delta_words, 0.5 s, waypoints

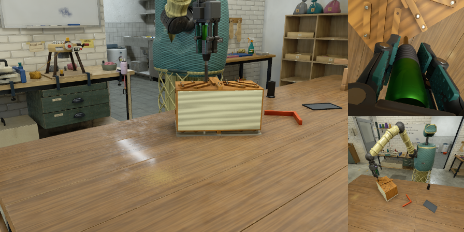R 109 75 1054, 2 100 3, 68 0 -73, 29. Base. Camera 387, 0 29 96, 100 1 0

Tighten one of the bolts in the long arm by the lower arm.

R left 76 up 2 away 5 tipaway 0 close 28 B500500500
